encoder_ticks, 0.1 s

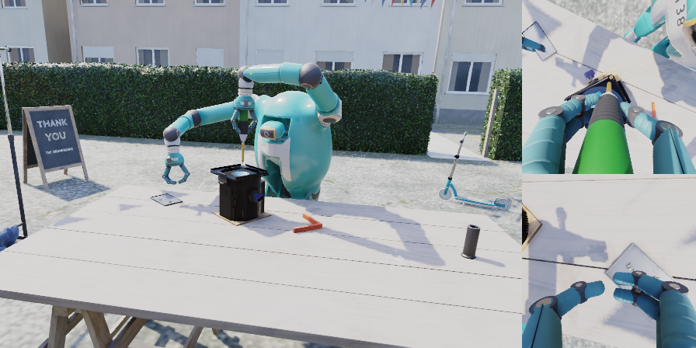R joints 58 62 -56 88 86 -71 86, 506 -266 89, 8 24 -97, 62 -77 -14, 10, tips 0 -14 130, 12 13 131, -12 13 131. L joints 118 42 -77 107 115 -87 50, 339 -4 359, 2 -1 -100, -77 64 -2, 26, tips 0 22 144, 12 -21 146, -12 -22 146. Torso joints 488. Base. Camera 1514 1061 587, -75 -61 -26, -64 77 3
2710,2749,1410,3044,3031,1235,3029,10,0,-14,130,12,13,131,-12,13,131,3395,2528,1168,3265,3359,1064,2611,26,0,22,144,12,-21,146,-12,-22,146,488,0,0,2048

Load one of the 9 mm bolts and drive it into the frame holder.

2781,2675,1318,2922,2959,1166,2981,10,0,-14,130,12,13,131,-12,13,131,3394,2528,1168,3265,3358,1064,2611,11,0,3,137,12,-7,141,-12,-4,139,488,0,0,2048
